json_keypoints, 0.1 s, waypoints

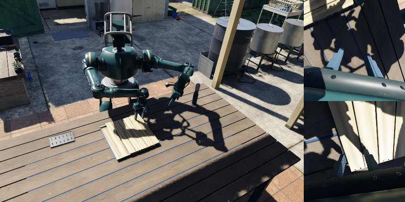R 411 92 31, 5 -15 -99, 28 -95 16, 47. L 441 304 173, -10 -28 -96, -94 34 0, 54. Base. Camera 1575 -143 1104, -76 21 -61, 22 97 6
{"right": {"points": [405.5, 109.4, 149.2, 402.1, 123.5, 25.4, 420.9, 59.7, 35.9]}, "left": {"points": [452.6, 337.8, 287.3, 406.0, 317.0, 172.6, 475.9, 291.7, 172.8]}, "base": [0.0, 0.0, 0.000]}

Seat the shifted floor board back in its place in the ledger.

{"right": {"points": [406.0, 109.6, 159.2, 402.0, 123.4, 35.4, 421.0, 59.7, 46.0]}, "left": {"points": [452.0, 339.1, 288.0, 405.5, 317.4, 173.3, 475.8, 293.0, 173.5]}, "base": [-0.1, 0.0, 0.000]}
